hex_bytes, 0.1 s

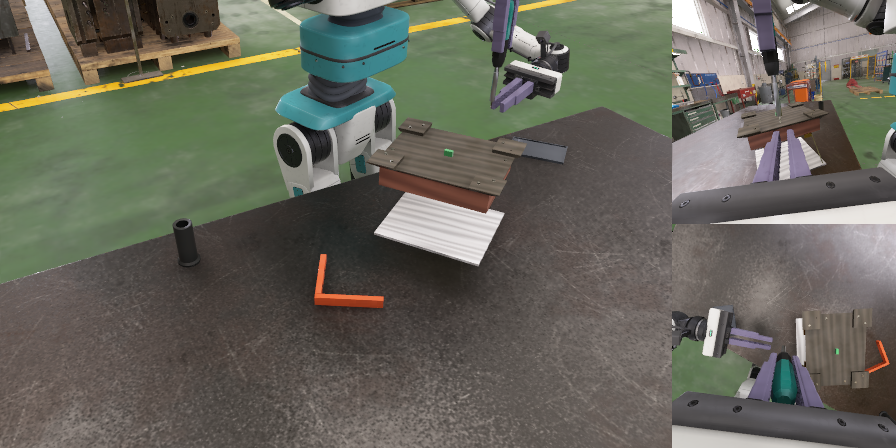R 347 430 1221, 3 100 -3, -62 -1 -78, 27. L 377 585 1260, -69 14 -71, -72 0 69, 13. Base. Camera 802, 0 59 81, 100 0 0

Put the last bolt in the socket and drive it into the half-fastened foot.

82E8378048007FD631FFF7FD7FF7AE800800800E6B800800800
